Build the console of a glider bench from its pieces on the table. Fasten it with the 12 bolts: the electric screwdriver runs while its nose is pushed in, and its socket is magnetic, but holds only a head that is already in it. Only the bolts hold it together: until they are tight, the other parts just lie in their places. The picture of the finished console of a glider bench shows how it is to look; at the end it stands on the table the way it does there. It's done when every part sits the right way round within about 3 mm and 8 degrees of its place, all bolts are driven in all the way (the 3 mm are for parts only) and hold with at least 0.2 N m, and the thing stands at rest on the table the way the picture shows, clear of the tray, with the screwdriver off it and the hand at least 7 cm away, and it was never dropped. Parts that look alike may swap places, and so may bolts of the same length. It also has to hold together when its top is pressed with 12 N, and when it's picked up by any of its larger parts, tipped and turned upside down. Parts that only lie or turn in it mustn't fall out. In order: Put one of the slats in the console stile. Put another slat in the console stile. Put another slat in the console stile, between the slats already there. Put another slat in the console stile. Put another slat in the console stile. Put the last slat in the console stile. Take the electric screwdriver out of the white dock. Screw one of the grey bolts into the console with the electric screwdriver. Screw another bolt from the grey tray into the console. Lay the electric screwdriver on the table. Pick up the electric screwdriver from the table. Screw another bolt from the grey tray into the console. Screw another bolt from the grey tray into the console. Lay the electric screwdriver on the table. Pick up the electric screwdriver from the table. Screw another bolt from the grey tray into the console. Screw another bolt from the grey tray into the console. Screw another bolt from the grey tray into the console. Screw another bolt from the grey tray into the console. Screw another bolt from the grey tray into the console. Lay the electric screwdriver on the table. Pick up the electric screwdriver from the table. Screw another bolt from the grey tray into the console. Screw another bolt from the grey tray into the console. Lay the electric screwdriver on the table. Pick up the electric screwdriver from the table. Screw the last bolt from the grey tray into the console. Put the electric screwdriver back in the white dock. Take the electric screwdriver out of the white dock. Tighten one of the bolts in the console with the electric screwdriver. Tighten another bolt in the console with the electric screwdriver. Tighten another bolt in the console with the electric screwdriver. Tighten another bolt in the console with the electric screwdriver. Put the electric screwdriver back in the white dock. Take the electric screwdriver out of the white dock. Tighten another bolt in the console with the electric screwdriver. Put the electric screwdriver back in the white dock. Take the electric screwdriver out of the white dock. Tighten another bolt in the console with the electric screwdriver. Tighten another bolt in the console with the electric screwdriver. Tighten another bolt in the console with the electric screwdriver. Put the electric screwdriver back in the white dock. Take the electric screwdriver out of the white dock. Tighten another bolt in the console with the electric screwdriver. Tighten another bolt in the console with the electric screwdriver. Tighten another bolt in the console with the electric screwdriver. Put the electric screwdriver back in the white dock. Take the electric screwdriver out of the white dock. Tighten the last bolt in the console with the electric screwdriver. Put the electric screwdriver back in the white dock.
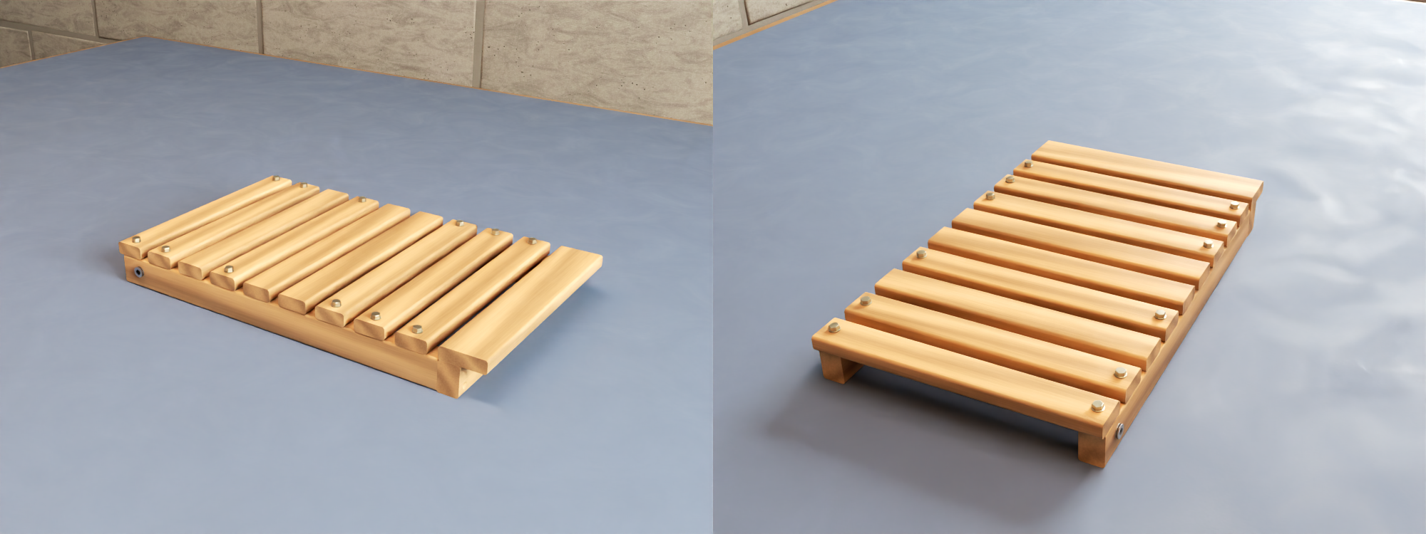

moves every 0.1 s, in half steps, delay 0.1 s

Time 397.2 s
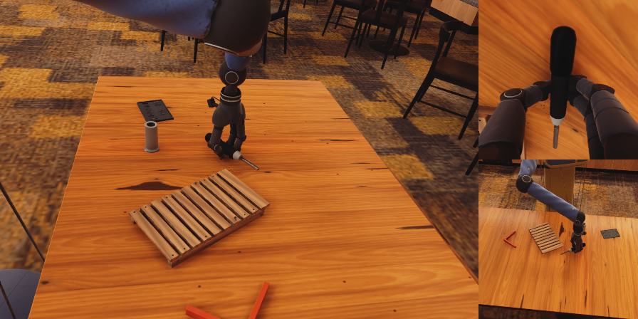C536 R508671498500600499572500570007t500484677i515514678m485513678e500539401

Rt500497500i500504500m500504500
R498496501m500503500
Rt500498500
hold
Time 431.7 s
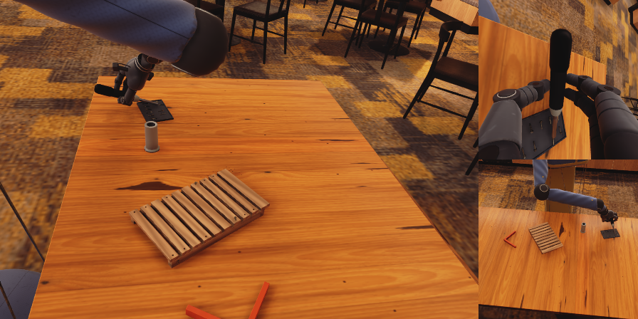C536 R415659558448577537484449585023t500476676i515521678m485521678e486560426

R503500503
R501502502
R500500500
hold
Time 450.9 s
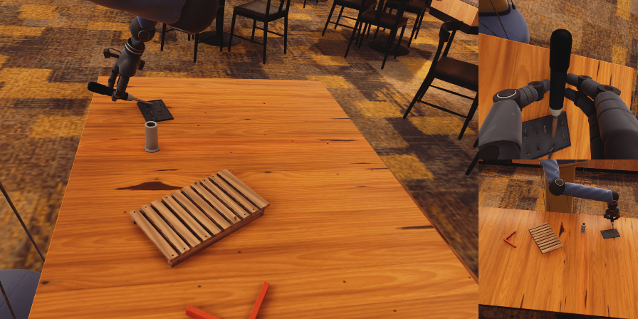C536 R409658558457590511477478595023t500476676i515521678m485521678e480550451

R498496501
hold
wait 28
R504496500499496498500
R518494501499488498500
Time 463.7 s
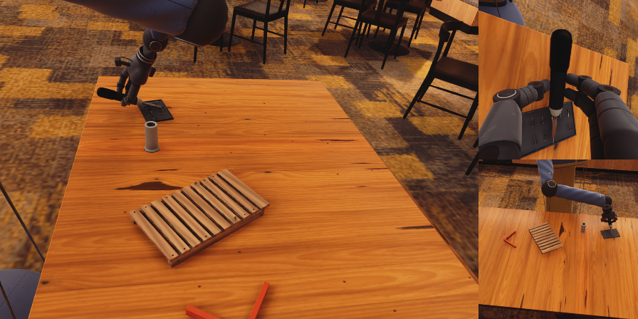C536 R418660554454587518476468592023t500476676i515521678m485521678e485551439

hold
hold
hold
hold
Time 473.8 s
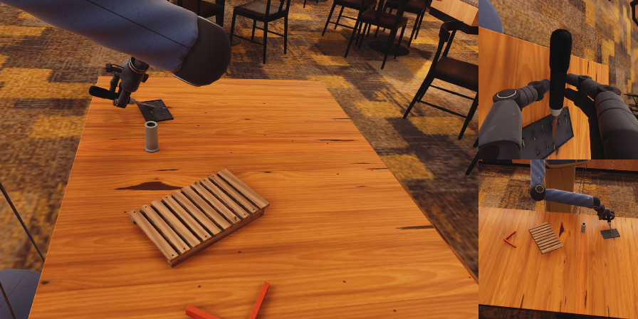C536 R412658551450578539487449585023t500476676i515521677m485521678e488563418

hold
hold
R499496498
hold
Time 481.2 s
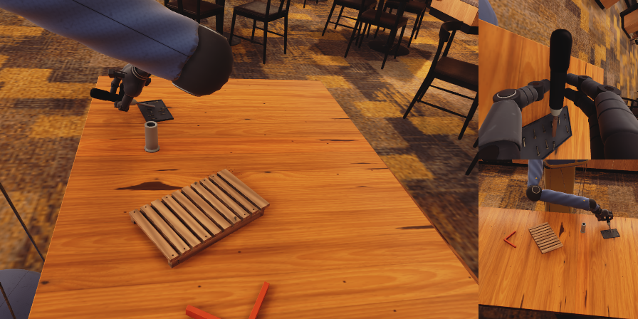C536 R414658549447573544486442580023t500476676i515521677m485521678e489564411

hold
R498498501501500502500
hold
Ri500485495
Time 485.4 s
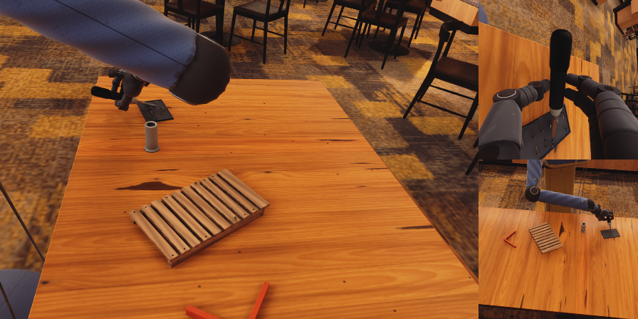C536 R415658552449571548492440580023t500476676i515521677m485521678e488567410

hold
R501498502
R498496501
hold
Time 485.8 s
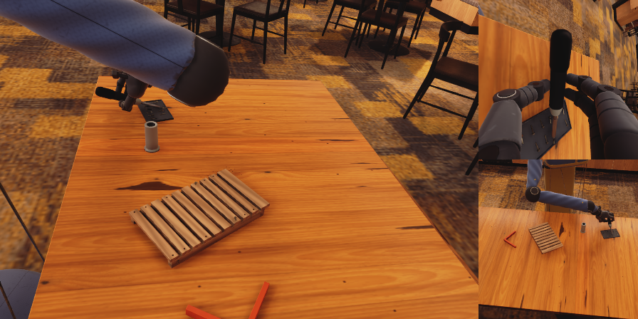C536 R417659553449571549493440580023t500476676i515521677m485521678e487567410

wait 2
R501496502
R503498503
R503500503
R501502502
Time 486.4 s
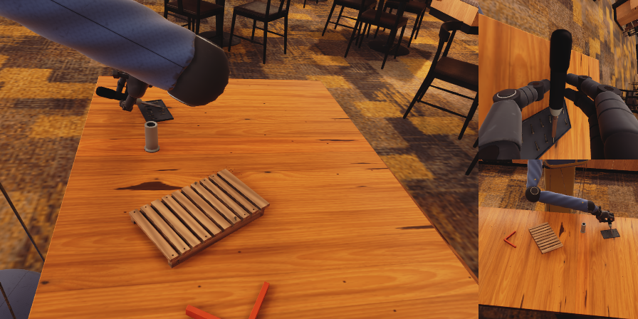C536 R418660553449571549493440580023t500476676i515521677m485521678e487567410

R500500500
hold
R502496499
hold
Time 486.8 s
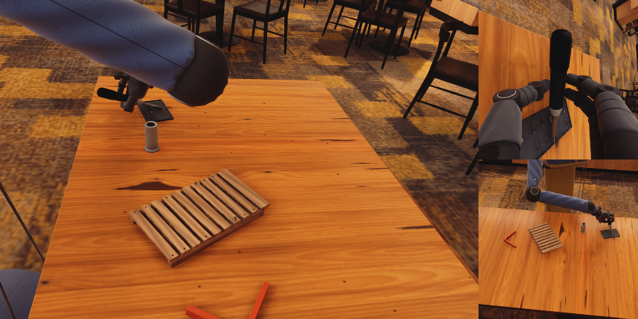C536 R418660553449571549493440580023t500476676i515521677m485521678e487568410

hold
R497496503
hold
hold
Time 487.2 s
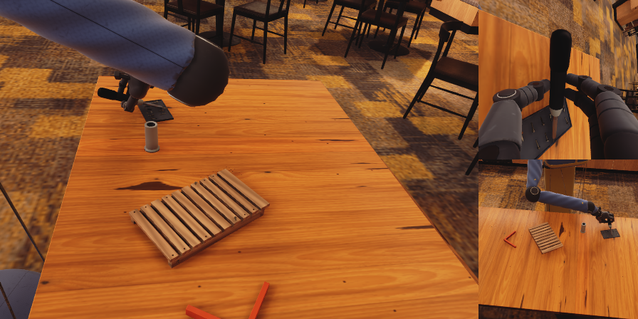C536 R419660553449571549493440580023t500476676i515521678m485521678e487567410

hold
R499498498
hold
hold
hold
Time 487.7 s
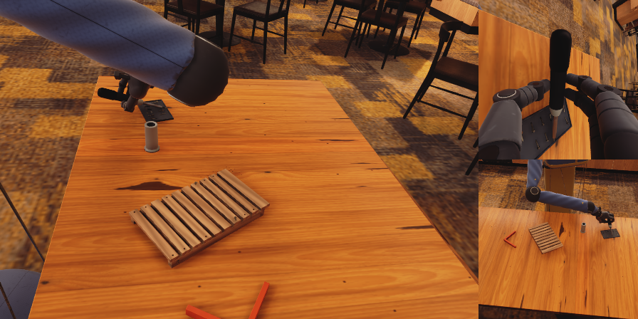C536 R419660553449571549493440580023t500476676i515521678m485521678e487567410

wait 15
R501498502
hold
hold
hold
hold
hold
hold
hold
R496496500
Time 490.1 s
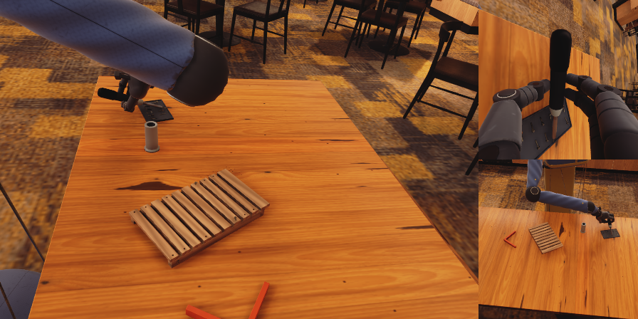C536 R419660553449571549493440580023t500476676i515521678m485521678e487567410

R490494496
R481492491503502503500e500504485
R470490487509504505500
R472490486513504505500
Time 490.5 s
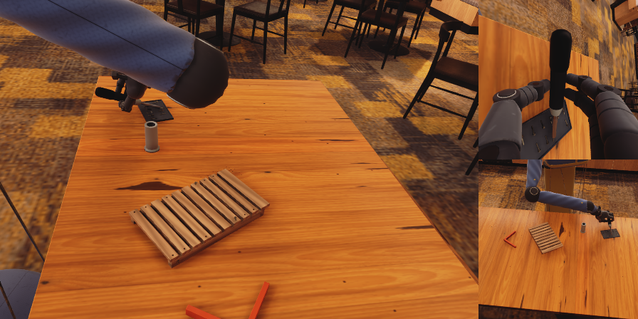C536 R416659552449570551495439579023t500476676i515521678m485521678e487568408

R480490489513504505500
R490494496510504504500
hold
R498498501
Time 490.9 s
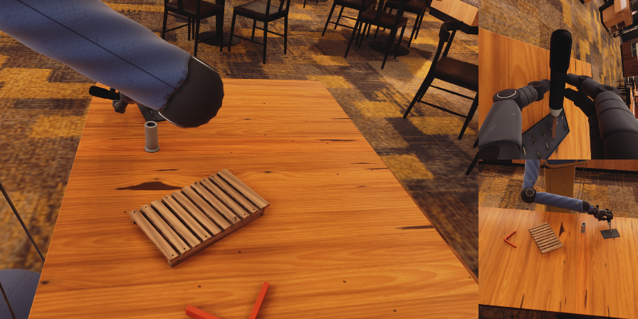C536 R413658550448564557499432574023t500476676i515521678m485521678e486573401

hold
hold
hold
hold
hold
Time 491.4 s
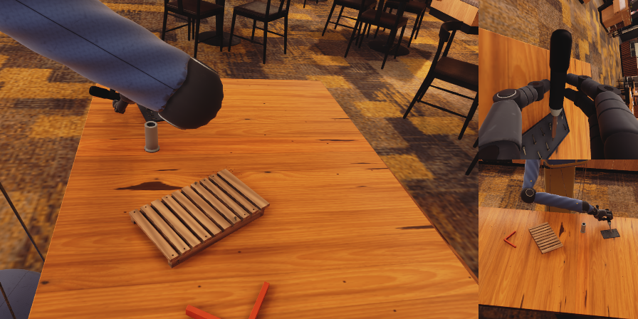C536 R413658550448563558499432574023t500476676i515521678m485521678e486573400

hold
hold
hold
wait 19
R497482499
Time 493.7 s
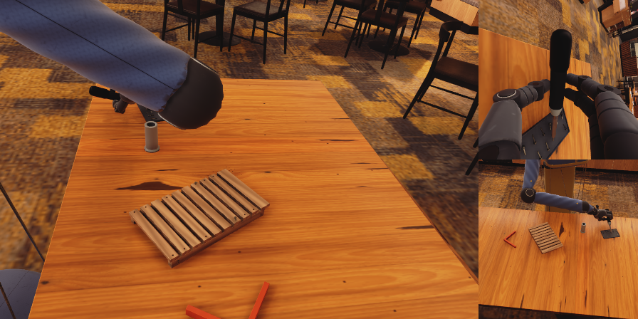C536 R413658550448563558499432574023t500476676i515521678m485521678e486573400

R499462498
R505434496498502501500e520468491
R509410490500502504500
R516400482501502506500e528454469
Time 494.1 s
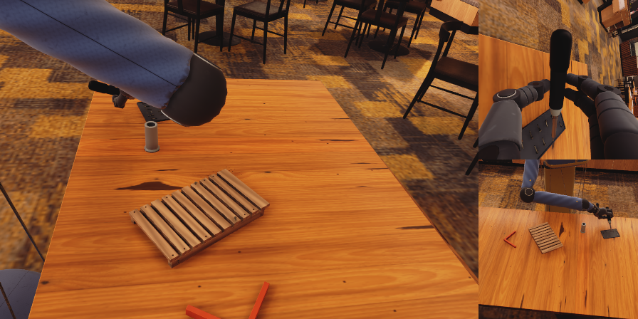C536 R414648549449563558500433574023t500476676i515521678m485521678e489568397

R521402474499504509500
R535412465499508513500
R549432451499510518500e515472422
R559450440499510522500
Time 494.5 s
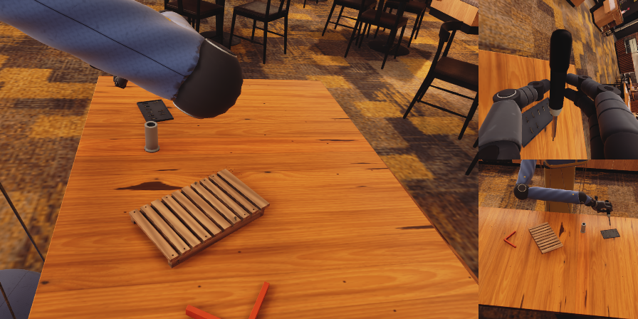C536 R419630544447560560507433574023t500476676i515521678m485521678e493561389

R566464435499510524500
R571476431499512524500
R572476428498512527500e492488399
R570476429498510527500
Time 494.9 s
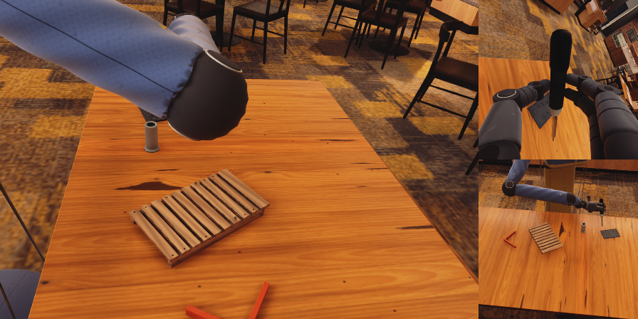C536 R433622530443551564525437573023t500476676i515521678m485521678e493558367

R571476431498510525500
R570480429498510525500e484486417
R568478430498510527500
R568478430497508528500
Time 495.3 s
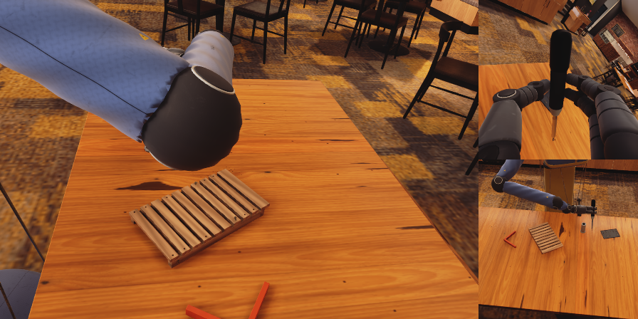C536 R451616511439540569545446571023t500476676i515521678m485521678e489554343

R572480428497508528500e482486438
R572482430497508528500
R571482431498506527500
R569484432498506527500
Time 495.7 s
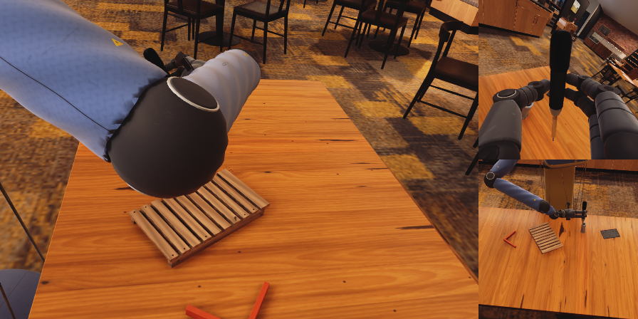C536 R468612495436529572559459569023t500476676i515521678m485521678e485552330

R569488432497506528500e487490464
R568488430497504528500
R570488429497504528500
R570492429495502530500
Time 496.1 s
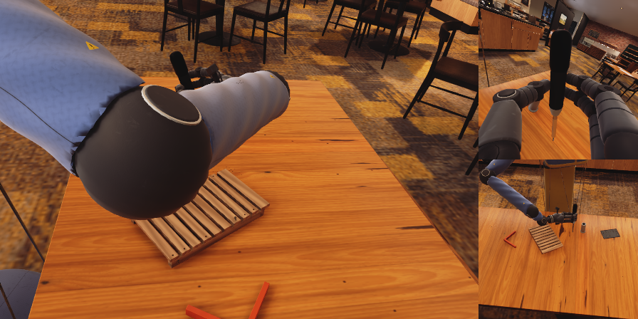C536 R483609479435517574569474567023t500476676i515521678m485521678e482550321

R571494431495502530500
R568508434497502528500
R563528438498500525500
R547550452498500520500e516506532
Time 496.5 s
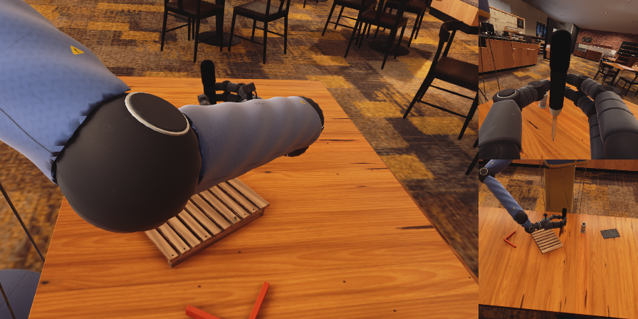C536 R499610463434505575574492566023t500476676i515521678m485521678e481550321

R532566469497500514500
R514560483499500507500
R502544495499500503500
R496524500
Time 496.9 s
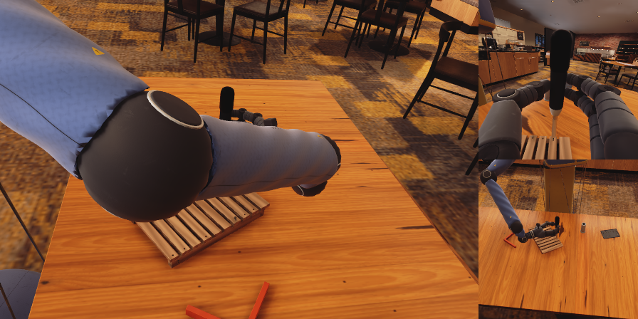C536 R506623457434499575575500566023t500476676i515521678m485521678e483553327

R494506502
hold
hold
hold
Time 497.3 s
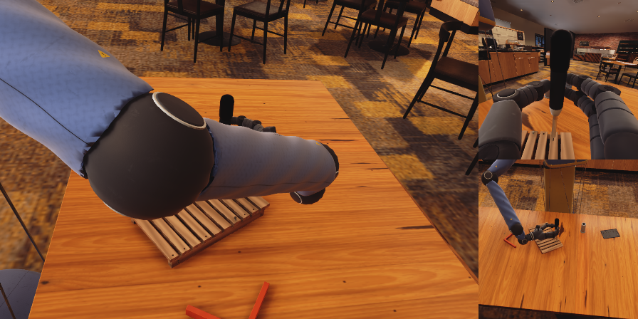C536 R506625457434499575575500566023t500476676i515521678m485521678e484553327

hold
hold
hold
hold
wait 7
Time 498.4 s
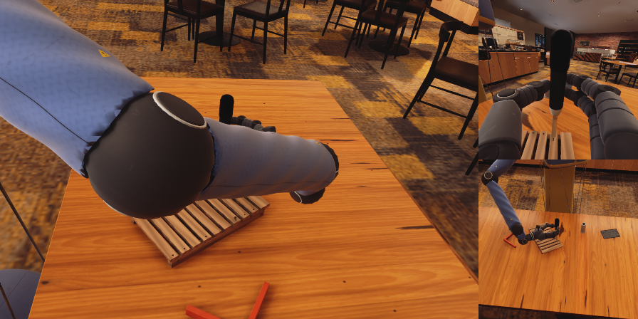C536 R506625457434500575575500566023t500476676i515521678m485521678e484553328

hold
hold
hold
hold
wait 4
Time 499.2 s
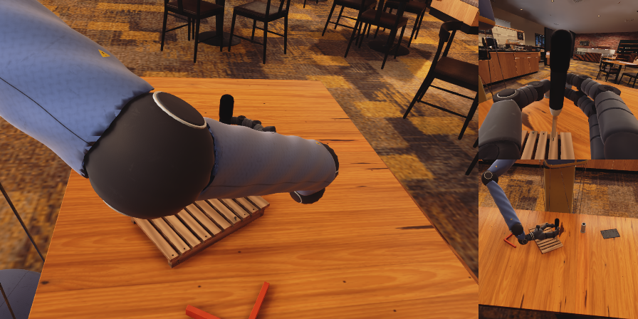C536 R506625457434500575575500566023t500476676i515521678m485521678e484553328

hold
hold
hold
hold
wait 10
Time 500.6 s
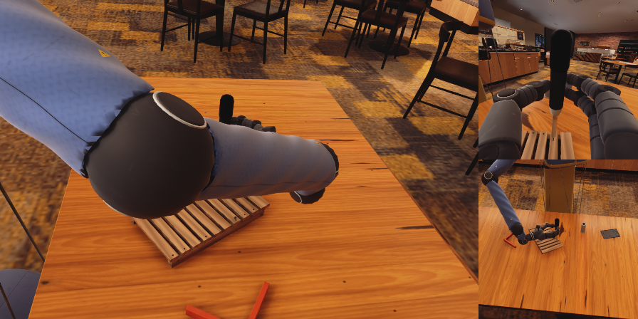C536 R506625457434500575575500566023t500476676i515521678m485521678e484553328

R489496500
R477498501
R463502500
R455502502
R460502502
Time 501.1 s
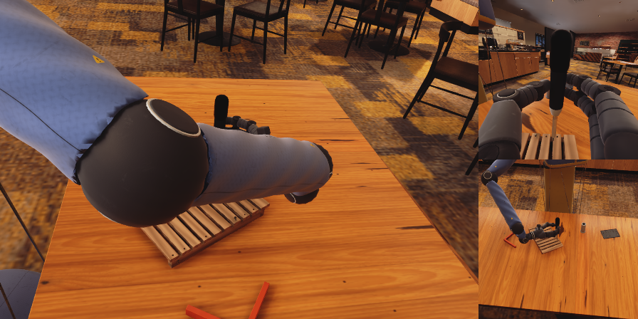C536 R501626457434500575575500566023t500476676i515521678m485521678e481555324

R474506500
R486508502
hold
hold
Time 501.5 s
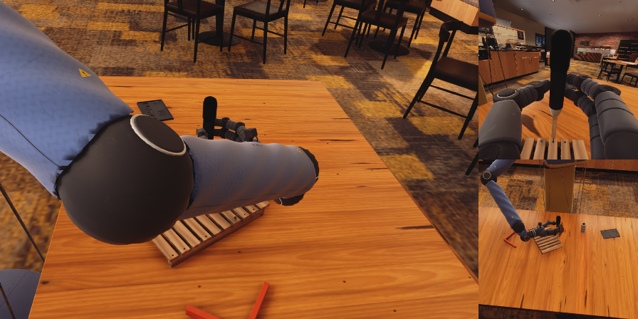C536 R496628457434500575575500566023t500476676i515521678m485521678e479557323

hold
hold
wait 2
R497498499
R497502499
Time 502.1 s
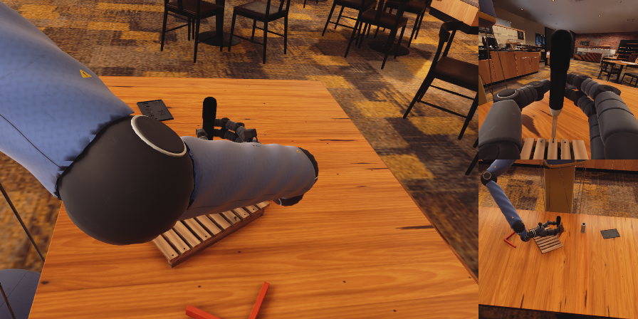C536 R496628457434500575575500566023t500476676i515521678m485521678e479557323

R497504499
R496504502
hold
hold
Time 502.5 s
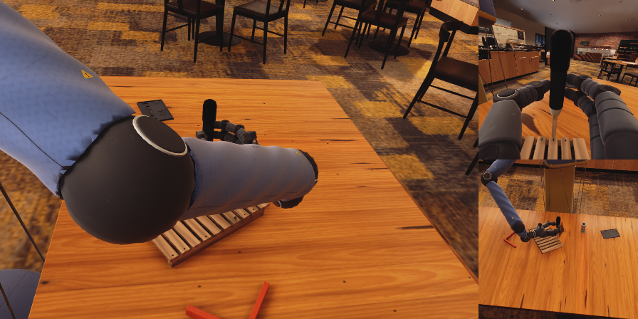C536 R496630457434499575575500566023t500476676i515521678m485521678e479557323

Ri500484494
hold
hold
hold
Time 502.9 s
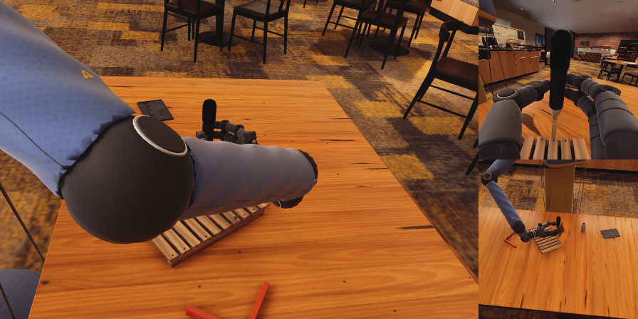C536 R496630457434500575575500566023t500476676i515521678m485521678e479557323

R500498500
R504496505
R505494507
hold
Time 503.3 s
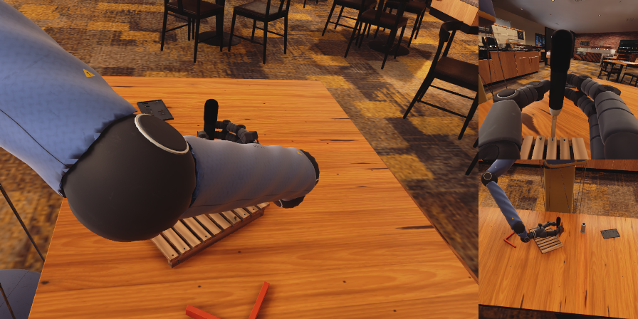C536 R497630457434500575575500566023t500476676i515522678m485521678e480557324

R496494500
R486494493
R482494488
R488494492
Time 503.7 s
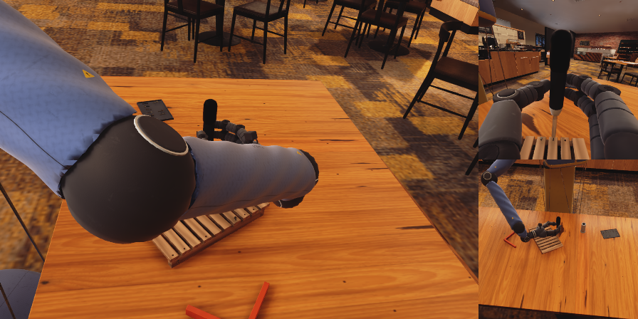C536 R496629456434500575575500566023t500476676i515521678m485521678e479557322

R496496502
R505496513
R511496515
R507496510
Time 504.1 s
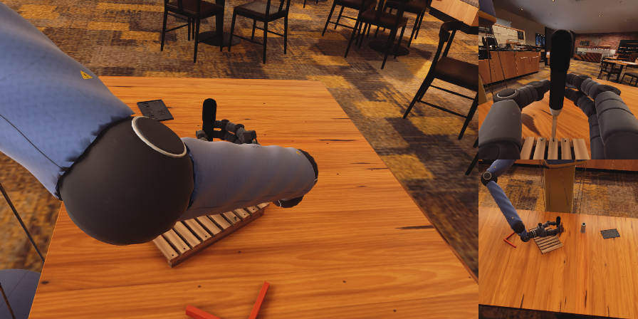C536 R497629457434499575575500566023t500476676i515521678m485521678e479557323

R496494500
R483494492
R482494488
R489496494
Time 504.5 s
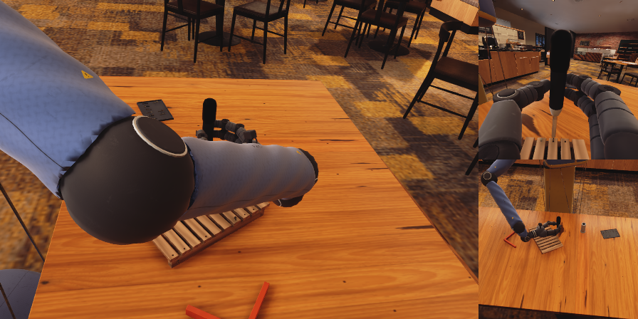C536 R495629456434500575575500566023t500476676i515521678m485521678e479557322

R497496503
R505496513
R511496515
hold
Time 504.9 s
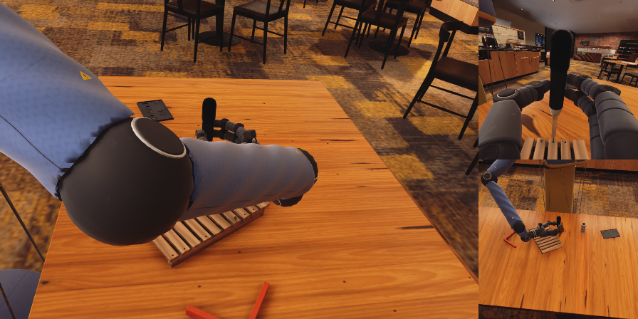C536 R496629458434499575575500566023t500476676i515521678m485521678e479557323

R497494499
R492494492
R492494492
R494496496
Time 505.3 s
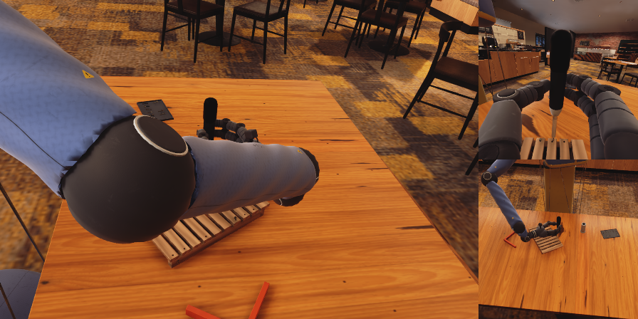C536 R496629457434500575575500566023t500476676i515521678m485521678e479557323

hold
hold
hold
Re486554528
hold
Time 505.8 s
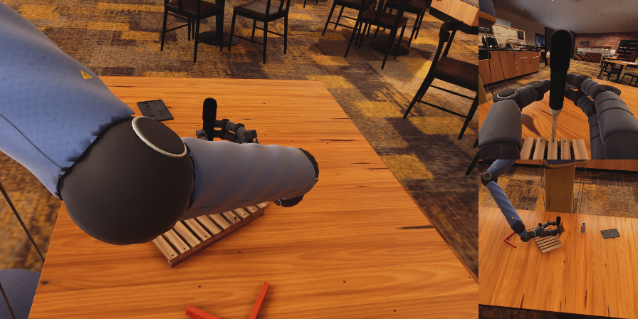C536 R496629457434500575575500566023t500476676i515521678m485521678e478560324

R493494499
R496490500
R501482502
R507476501
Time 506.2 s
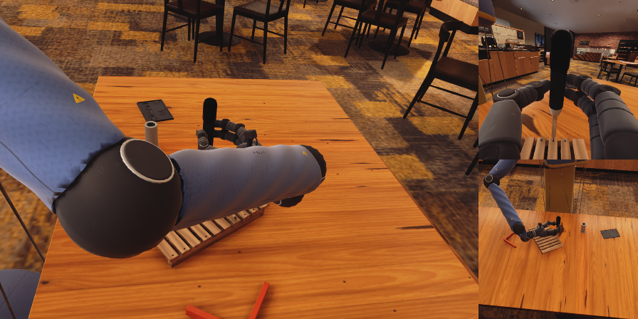C536 R496628457434500575575500566023t500476676i515521678m485521678e476564325

R520478500
R537488500
R539494501
R531496502
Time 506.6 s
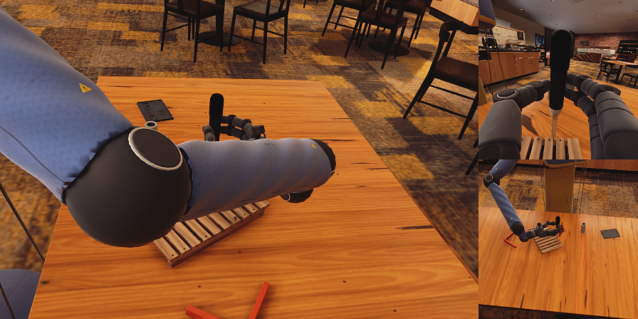C536 R502625457434500575575500566023t500476676i515521678m485521678e479562328

R516496502
hold
hold
hold
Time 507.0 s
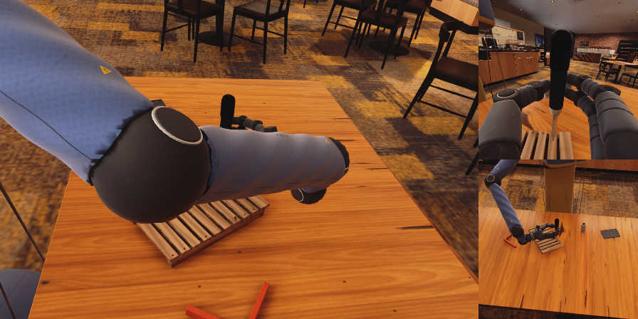C536 R507625457434499575575500566023t500476676i515521678m485521678e483559332

hold
hold
hold
hold
hold
